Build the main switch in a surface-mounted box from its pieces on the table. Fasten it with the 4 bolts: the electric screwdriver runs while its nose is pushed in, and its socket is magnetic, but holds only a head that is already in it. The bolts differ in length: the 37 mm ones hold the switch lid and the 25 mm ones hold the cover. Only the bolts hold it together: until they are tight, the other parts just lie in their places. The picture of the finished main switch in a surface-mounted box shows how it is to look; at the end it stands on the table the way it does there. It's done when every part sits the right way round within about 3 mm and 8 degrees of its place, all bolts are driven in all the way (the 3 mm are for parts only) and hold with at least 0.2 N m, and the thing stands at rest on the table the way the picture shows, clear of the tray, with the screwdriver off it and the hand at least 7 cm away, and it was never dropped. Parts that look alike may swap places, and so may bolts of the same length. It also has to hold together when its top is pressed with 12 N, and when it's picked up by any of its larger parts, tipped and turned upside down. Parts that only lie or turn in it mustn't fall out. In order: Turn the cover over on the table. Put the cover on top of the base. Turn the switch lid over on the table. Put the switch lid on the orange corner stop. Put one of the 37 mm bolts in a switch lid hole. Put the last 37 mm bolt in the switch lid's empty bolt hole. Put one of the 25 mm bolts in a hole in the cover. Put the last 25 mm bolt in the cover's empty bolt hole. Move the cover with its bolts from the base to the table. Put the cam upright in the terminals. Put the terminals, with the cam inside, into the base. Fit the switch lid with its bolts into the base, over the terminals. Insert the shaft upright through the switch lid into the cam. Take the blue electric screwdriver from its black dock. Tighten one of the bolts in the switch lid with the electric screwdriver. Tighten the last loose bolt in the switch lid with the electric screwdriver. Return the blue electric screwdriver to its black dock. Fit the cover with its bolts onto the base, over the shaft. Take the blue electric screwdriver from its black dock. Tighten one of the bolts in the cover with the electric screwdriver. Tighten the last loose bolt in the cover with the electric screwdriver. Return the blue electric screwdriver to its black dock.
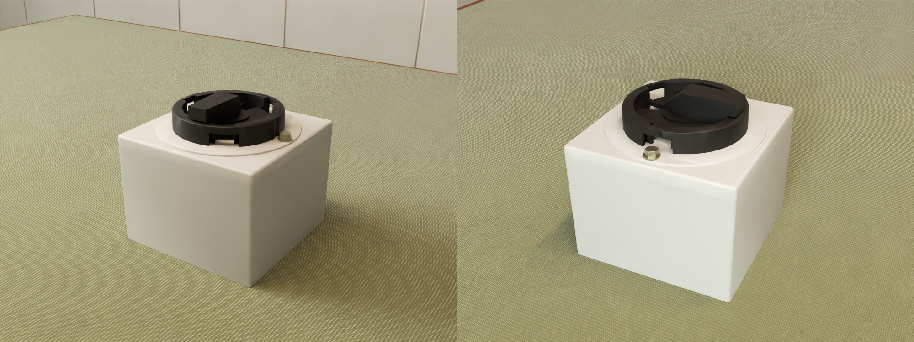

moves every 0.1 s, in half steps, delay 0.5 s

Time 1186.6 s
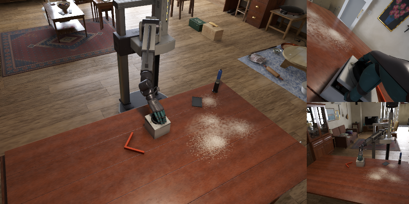C541 R519756511511598484558481421093t515490622i522604619m504607623r487609618l472601598e495707563

Rt500504501
R501514498
hold
Rt500502501i499498501
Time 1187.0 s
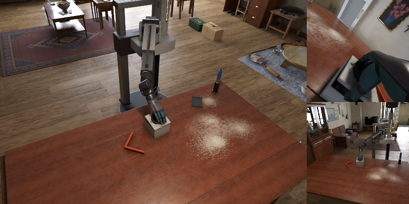C541 R519756511511598484558480421093t515491622i522604619m504607623r487609618l472601598e495707563

Rt500501501
Rt500500501i499498501
Rt500500501
hold
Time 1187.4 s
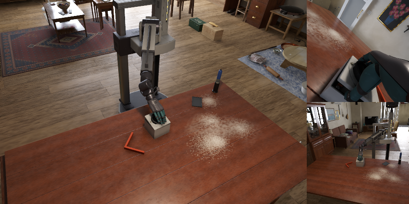C541 R519756511512598484557480421093t515493622i522604619m504607623r487609618l472601598e495707563

Rt500501501m500498501
hold
hold
Rt500505501i500497501m500496500
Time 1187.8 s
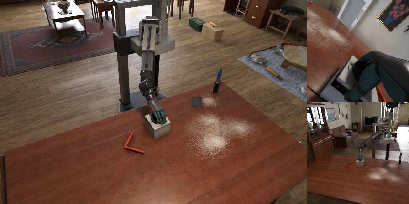C541 R519756511512598484558480421093t515491622i521604619m504607623r487609618l472601598e495707563

hold
hold
Rt499502501
Rt499500501i499498501m499497501
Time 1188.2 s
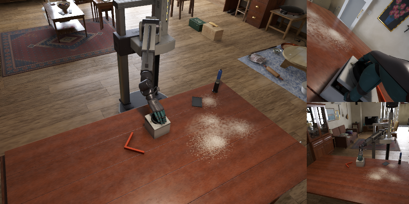C541 R519756511511598484558480421093t515490622i521604619m504607623r487609618l472601598e495707563

hold
Rt500500501i499498501
Rm500497500
Rt500500501m500498500
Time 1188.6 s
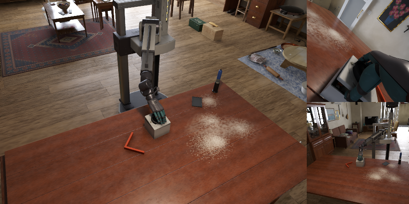C541 R519756511512598484557480421093t516493622i522605619m505607622r487609618l472601598e495707563

hold
hold
Rt500505501m500497500
Ri500498501
